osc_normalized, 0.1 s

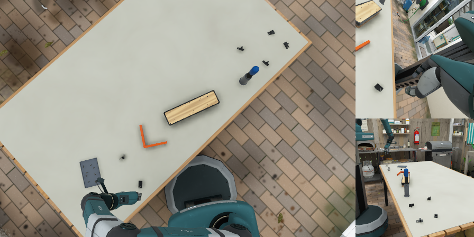R 200 357 241, -15 2 -99, -16 -99 1, 20, tips 15 22 124, 15 70 125, 6 44 74. Base. Camera 385 121 1386, 11 -3 -99, -18 -98 1

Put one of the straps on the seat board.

[0.000, 0.000, -0.103, 0.000, 0.000, 0.000, 0.60, 0.000, 0.000, 0.000, 0.000, 0.000, 0.000, 0.000, 0.000, 0.000, 0.000, 0.000, 0.000]
